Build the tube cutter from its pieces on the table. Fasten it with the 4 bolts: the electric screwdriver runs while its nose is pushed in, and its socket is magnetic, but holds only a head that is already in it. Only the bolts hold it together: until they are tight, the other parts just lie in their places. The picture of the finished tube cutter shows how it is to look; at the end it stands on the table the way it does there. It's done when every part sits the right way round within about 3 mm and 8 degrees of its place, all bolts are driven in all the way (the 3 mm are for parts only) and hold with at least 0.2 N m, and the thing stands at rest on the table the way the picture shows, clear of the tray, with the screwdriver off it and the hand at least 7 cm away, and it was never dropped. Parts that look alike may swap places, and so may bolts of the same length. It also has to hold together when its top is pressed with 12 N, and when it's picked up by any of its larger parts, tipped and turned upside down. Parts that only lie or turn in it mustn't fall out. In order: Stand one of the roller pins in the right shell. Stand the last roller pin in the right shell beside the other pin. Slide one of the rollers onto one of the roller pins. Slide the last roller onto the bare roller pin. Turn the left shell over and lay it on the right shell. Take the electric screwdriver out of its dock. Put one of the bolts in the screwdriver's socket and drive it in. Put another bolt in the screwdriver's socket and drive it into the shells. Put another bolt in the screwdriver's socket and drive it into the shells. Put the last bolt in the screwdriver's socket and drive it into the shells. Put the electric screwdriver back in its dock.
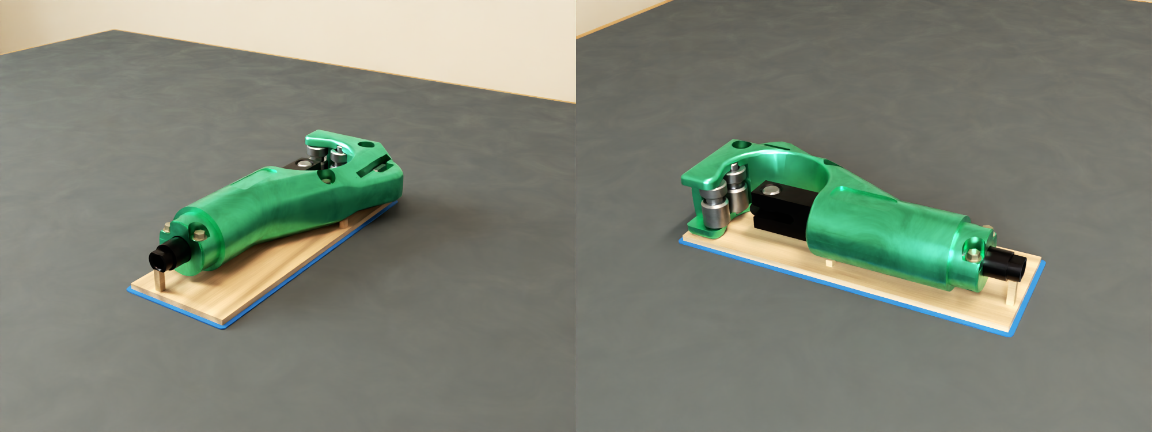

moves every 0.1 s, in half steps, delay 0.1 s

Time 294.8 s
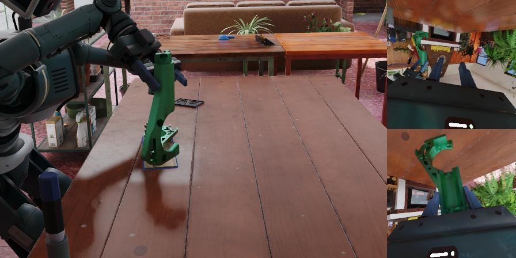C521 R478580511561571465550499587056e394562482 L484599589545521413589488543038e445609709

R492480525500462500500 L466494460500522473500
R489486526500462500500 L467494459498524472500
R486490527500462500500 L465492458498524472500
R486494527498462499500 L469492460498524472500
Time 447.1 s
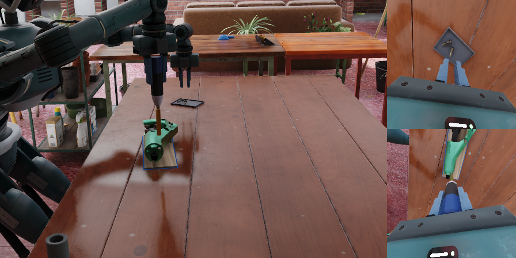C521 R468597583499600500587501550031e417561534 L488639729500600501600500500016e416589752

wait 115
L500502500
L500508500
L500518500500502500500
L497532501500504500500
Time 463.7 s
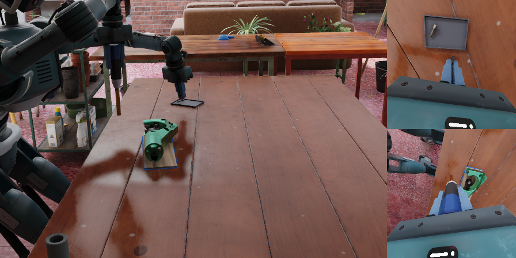C521 R432596631500600499587501550031e424550557 L484646713517596522578500437004e418591750

R491496513 L499494466510536489500
L497494467510534489500
L495494466509534487500
L496494464509536487500
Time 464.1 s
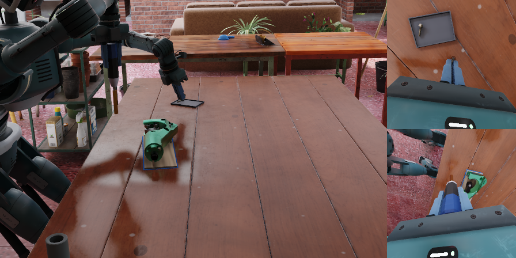C521 R430596633499600499587501549031e425548560 L484645706531592523559500419004e418590750

R500498500501500498500 L497496465507536486500
L499496466506534488500
L497496465505534487500
L497496465505536485500
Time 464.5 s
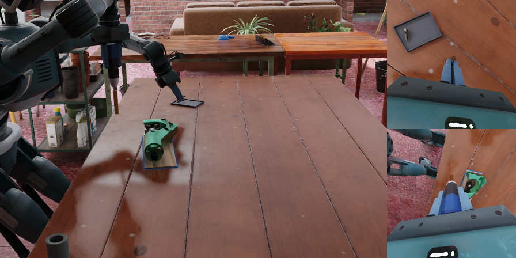C521 R431596633500600500587500549031e425548559 L483644699545588518537500407004e417590751

L497494465504536484500
L498492463503536486500
L497494462501536485500
L495494462501536485500
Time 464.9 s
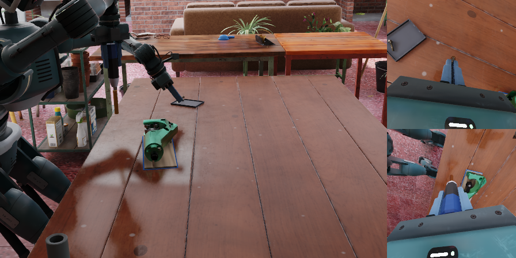C521 R431596633500600500587500550031e425548559 L483643692557582507511500401004e415590753

L492494462499534484500
L489494461499534484500
L484498461496536485500
L479500458496536485500
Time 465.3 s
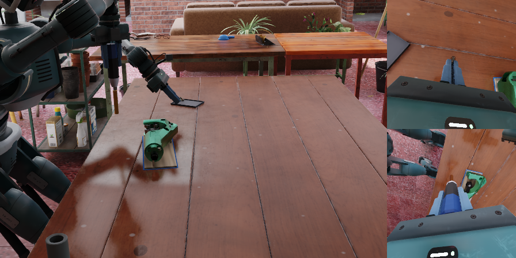C521 R431596633500600500587500549031e425548559 L481642684566575491486500401004e412592755

L473502460496536485500
L468502461494536486500
L465502462494536486500
L465500462494534486500
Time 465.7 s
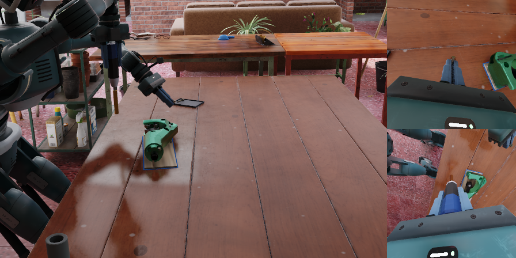C521 R431596633500600500587500550031e425548559 L475642676568567471461500408004e407593758

L466502460491534487500
L464502460490536488500
L463502459490536488500
L463500459490536488500
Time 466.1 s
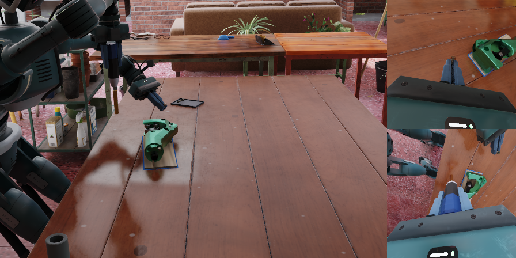C521 R431596633500600500587500549031e425548559 L468643667564558450439500421004e403595761

L463502459488536487500
L462502460488536489500
L464502461487534491500
L465500462488534492500
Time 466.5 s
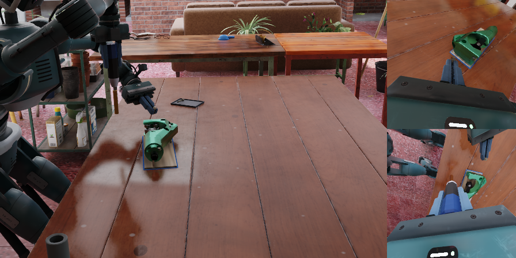C521 R431596633500600500587500549031e425548559 L460643659553548430421500439004e400596762

L461500462488536492500
L459500461486536493500
L456502462485536495500
L456504462485536495500
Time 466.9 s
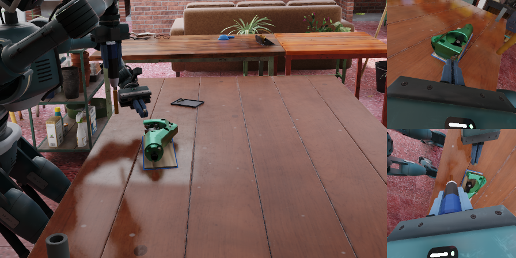C521 R431596633500600500587500549031e425548559 L452643651536538415408500461004e402594761

L458504463487536495500
L460504464486536497500
L461500467486536497500
L459500470485536499500
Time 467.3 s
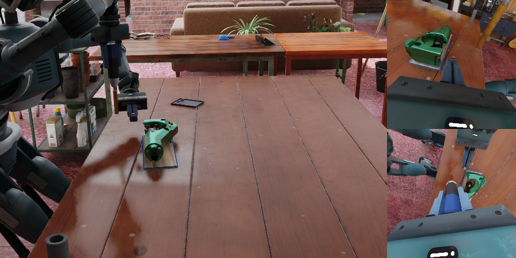C521 R431596633500600500587500550031e425548559 L443644643513528405401500486004e410591757

L459500470484534501500
L462500469484532501500
L467500472488528501500
L473500478491524500500
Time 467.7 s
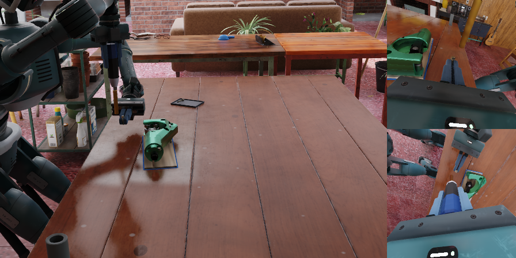C521 R431596633500600500587500550031e425548559 L435644637490517402401500510004e418592750

L481500484493516501500
L488500487495510502500
L495500493
L496500498500502500500
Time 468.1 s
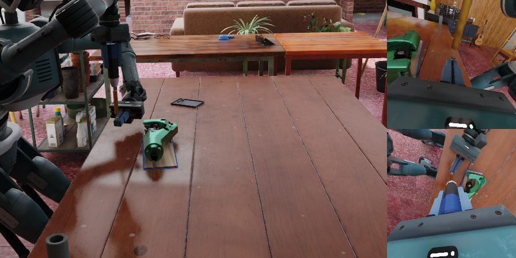C521 R431596633500600500587500550031e425548559 L432644634479512403402500521004e422593745

hold
hold
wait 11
L502496496
L505492491
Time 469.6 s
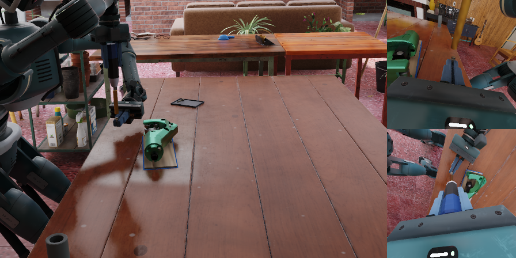C521 R431596633500600500587500549031e425548559 L432644634479513403402500521004e422593745

L505488491
L502488496
L499486497
L499484497
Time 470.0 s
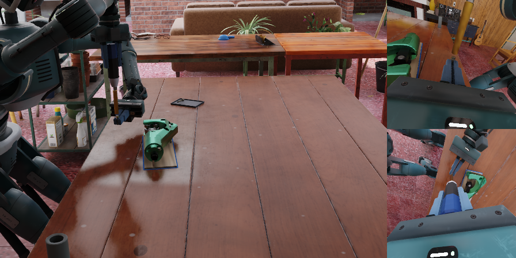C521 R431596633500600500587500549031e425548559 L432642633479513403402499521004e423592745

L501486498
L502490501
R500498500500482500500 L502492501
R498498499499454502500 L503494499
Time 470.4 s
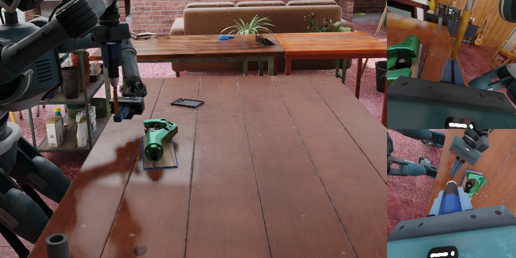C521 R431595633500600500586500550031e424548559 L432639632479513403402499521004e423591745

R498500499499434502500 L502496501
R498502499499428502500 L498498504
R498502499499428502500 L494498504
R496498498499428502500 L492500498
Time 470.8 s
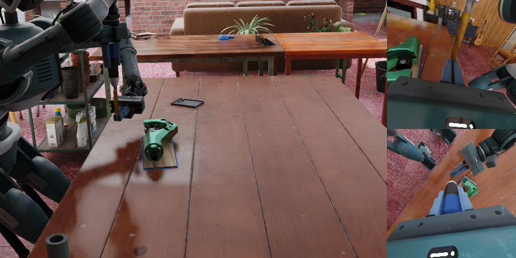C521 R431596632500600500555500584031e426551559 L432639633479513403402500521004e423590745

R498496499500426500500 L496502496
R501496498499426497500 L501502494
R500496500501428498500e504512500 L504502497
R500494500501428498500e497496496 L505500503
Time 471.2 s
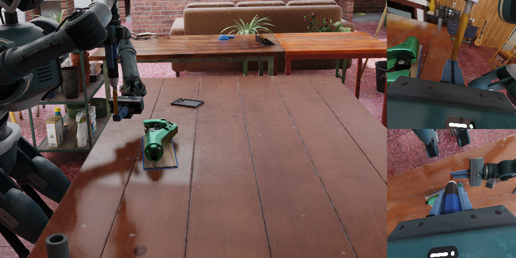C521 R431596631500600499505501600031e429556560 L432639632479512403402500521004e422591745

R500494500503428499500 L504500504
R500494500502428501500e500500496 L502500505
R501498498499428502500e496492496
R498496499499428502500 L499502502
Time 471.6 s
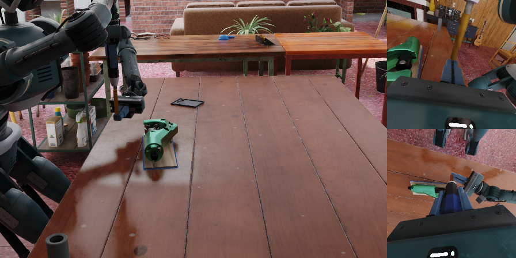C521 R432595632500600500455500589031e429556560 L432638633479512403402500521004e422590745

R499496497499428502500 L498502499
R501498498499428502500e500500500 L501500498
R503498499500446500500e493484496 L500500500
R500496500500474500500
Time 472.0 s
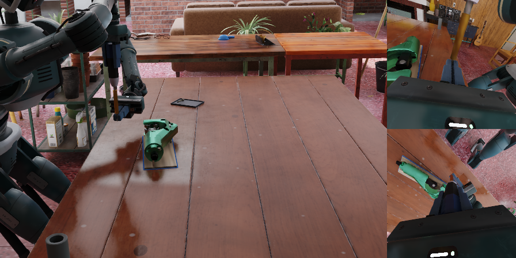C521 R433596632500600500417500556031e429557560 L432639632479513403402499521004e422590745

hold
hold
hold
hold
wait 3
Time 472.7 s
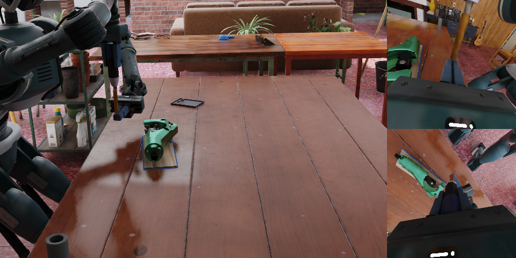C521 R433595632500600500414500551031e428555559 L432638633479513403402500521004e422590745

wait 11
L500502500500500500514
L500502500500500500503
L500500500500500500506
hold
hold
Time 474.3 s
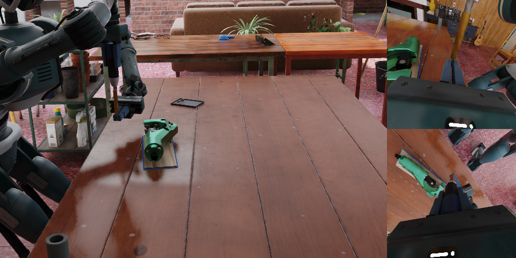C521 R433595632500600500414500551031e428555559 L432639633479513403402500521005e422590745

hold
L500500500500500500504
hold
hold
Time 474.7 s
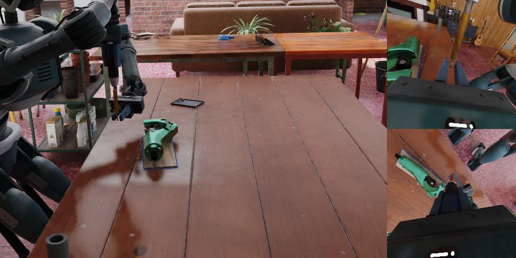C521 R433595632500600500414500551031e428555559 L432639633479513403402500521016e422590745

L501502507
L503504517
L510508534500498500500
L515512546501496498500
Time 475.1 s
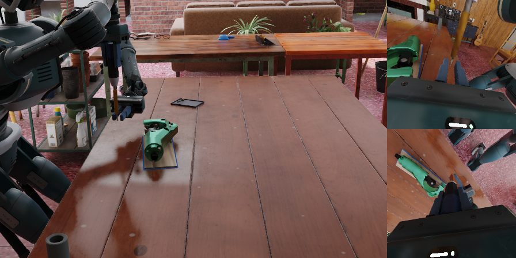C521 R433595632500600500414500551031e428555559 L433639635479513403402500521016e422590746

R502498501 L526512551504490500500
R506498501 L536506549506484501500
R523498503 L546500541509476500500
R539496506 L555496532511468501500
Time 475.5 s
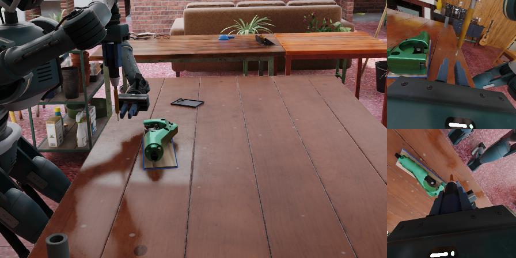C521 R434595632500600500414500551031e428555559 L439641645488516402401499512016e416589752

R564494510 L558492527513464502500
R585494514 L557490529514464503500
R597496513 L557490529513464505500
R597498513 L557492529513462505500
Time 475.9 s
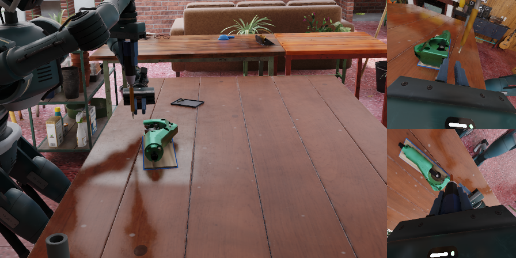C521 R449595634499600500414500551031e430556563 L451639651512525404401498487016e409587757

R590498512 L555492532513462505500
R580498511 L553492538512464506500
R559500507 L551492546510464507500
R538500504 L546492550512464508500
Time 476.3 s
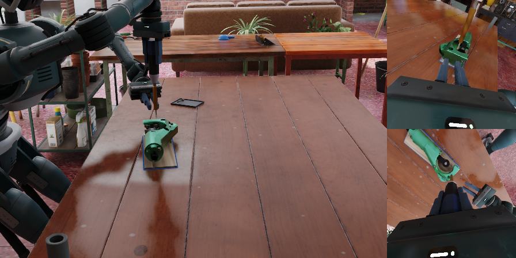C521 R467595636499600500414500551031e432558572 L462638659535534413408496461016e405584761

R519498503 L544492554512464508500
L544494554512464508500
L544496554511462510500
L545496552510462512500e492488503
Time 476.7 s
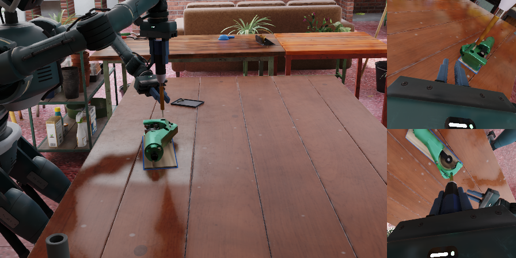C521 R470595637500600500414500551031e433559575 L471636670554544428422495438016e400580763

R500496500e497496501 L542494550509464513500
L538496553509466513500
R500496500 L533492555509466513500e495496502
L528498555508464515500
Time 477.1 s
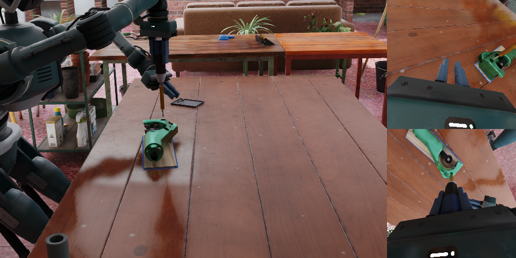C521 R470595637500600500414500551031e432558575 L480635681566553447441493420016e399577763

L524500555508464515500e496508503
L523500556508466515500
L519504559506466519500
L518502561504466518500
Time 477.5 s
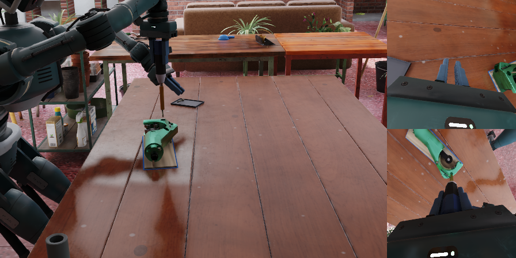C521 R470595637500600500414500551031e432559575 L485635692570564467464492407016e398578763

L515502559503466520500
L510502559503468520500
L505502556503468521500
L502504553502468523500
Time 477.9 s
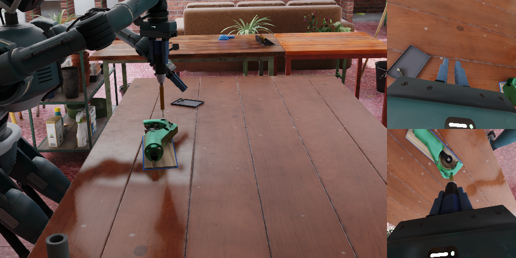C521 R470595637500600500414500551031e432559575 L487636705566574485488491401016e399575763

L501504552502470523500
L499504551501470525500
L496504552500470527500
L495506549498470526500
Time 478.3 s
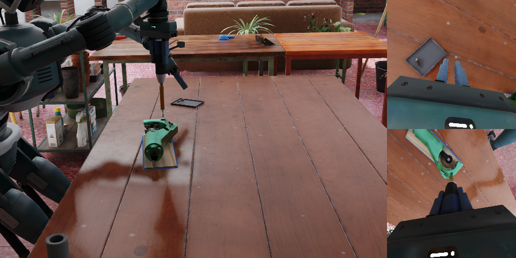C521 R470595637500600500414500551031e432559575 L487636716553585499512491401016e401573761

L494508546498472526500
L494508544495474527500
L491506540494476529500
L486506537496478529500
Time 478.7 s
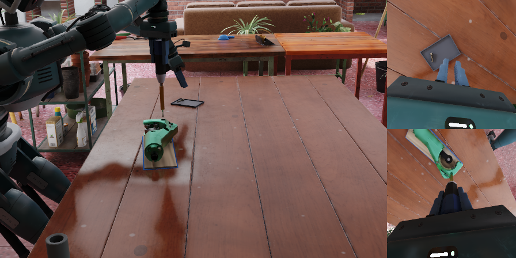C521 R470595637500600500414500551031e432559575 L486638725535593505533493406016e403572760

L483508534494478530500
L481508533492480529500
L480508530493480528500
L482506527492482525500
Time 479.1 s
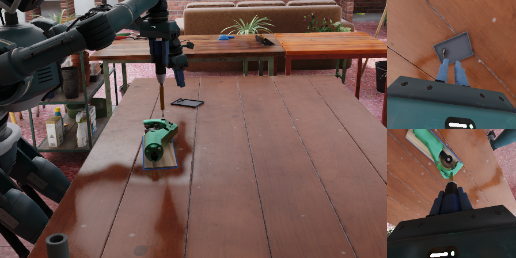C521 R470595637500600500414500551031e432559575 L482639732514599504548497412016e407572758

L487502521493486519500
L493500514495490513500
L496500507
hold
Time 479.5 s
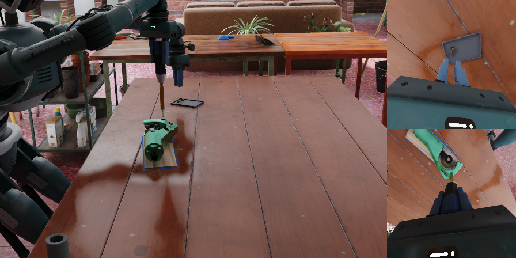C521 R470595637500600500414500551031e432559575 L480639736501600501556500417016e409572756

L499500502500500500500
hold
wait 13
R500500500
R500506500
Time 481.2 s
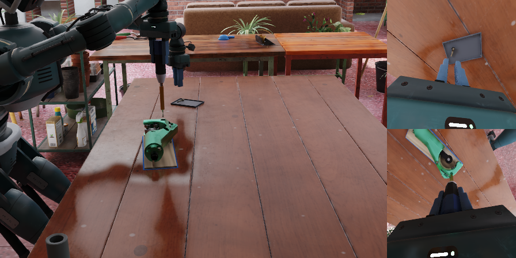C521 R470595637500600500414500551031e432559575 L480640736501600501556500417016e409572756

R500512500
R500518500
R500522500
R500520500
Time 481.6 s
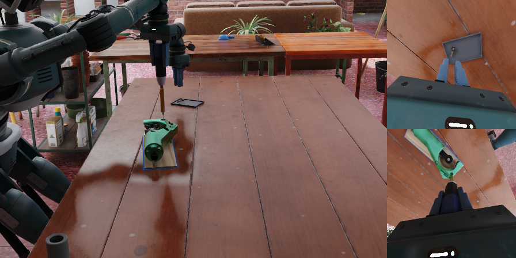C521 R470598637500600500414500551031e433560575 L480639736501600501556500417016e409572756

R500514500
R500510500
R500508500
hold
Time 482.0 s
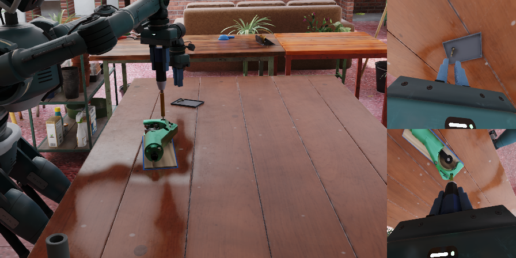C521 R470601637500600500414500551031e433562574 L480639736501600501556500417016e409572756

hold
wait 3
R502508501
R504514502
R503514504
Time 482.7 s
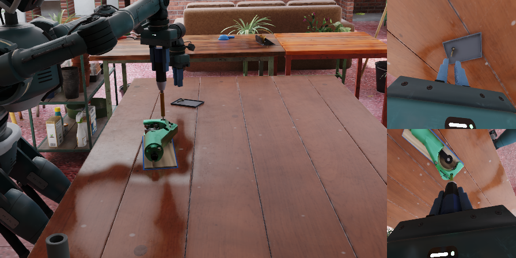C521 R470601637500600500414500551031e433562574 L480639736501600501556500417016e409573756

R500512504
R496510503
R494510499
R496512494
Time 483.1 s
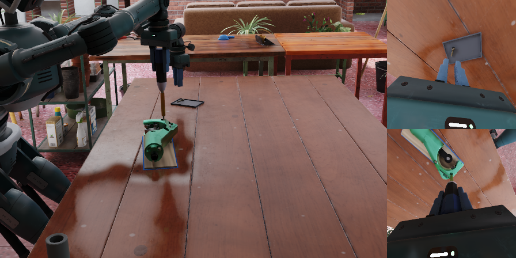C521 R470602638500600500414500551031e433562574 L480639736501600501556500417016e409572756

R500510491
R504510493
R507510499
hold
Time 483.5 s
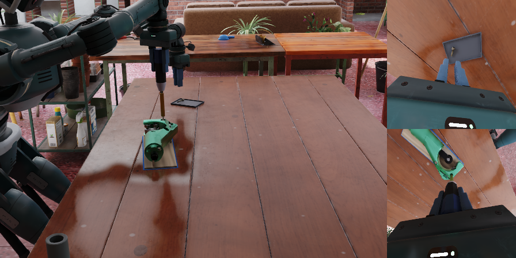C521 R470602637500600501414500551031e433562573 L480639736501600501556500417016e409573756

R499512502
hold
hold
R501512498499500502500
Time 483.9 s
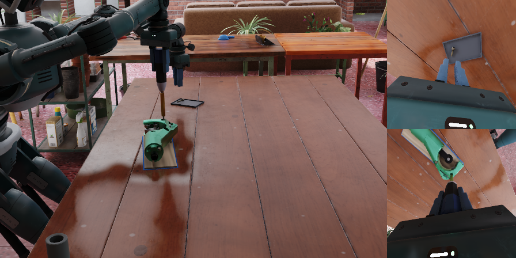C521 R470602637500600500414500551031e433562574 L480639736501600501556500417016e409572756

hold
hold
R502508501
R502498501
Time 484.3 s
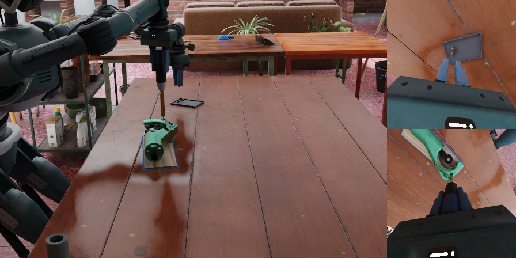C521 R470602637500600500414500551031e433562574 L480639736501600501556500417016e409573756

R500494500
R500504500
R499514502
R498514504
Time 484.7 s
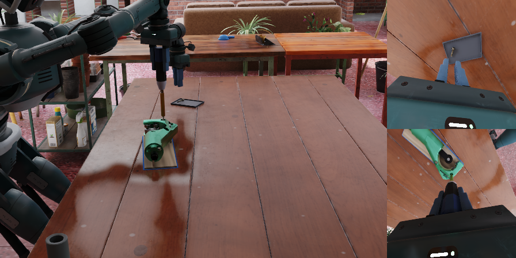C521 R470601637500600500414500551031e433562574 L480639736501600501556500417016e409573756

R496510503
R496508498
R499508493
R505508494
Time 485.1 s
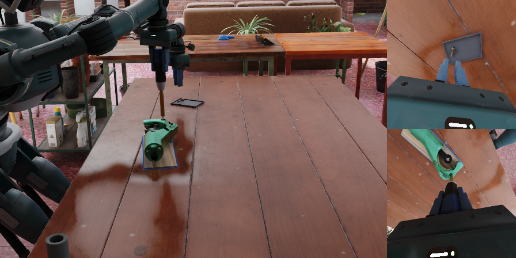C521 R470602638500600500414500551031e433562574 L480639736501600501556500417016e409572756

R508508497
R508510502
R504510504
R499508506
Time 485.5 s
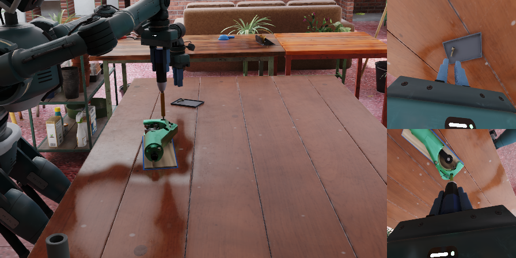C521 R471602637500600500414500551031e434562574 L480639736501600501556500417016e409572756

R494508504
R492508498
R496508494
R502508492
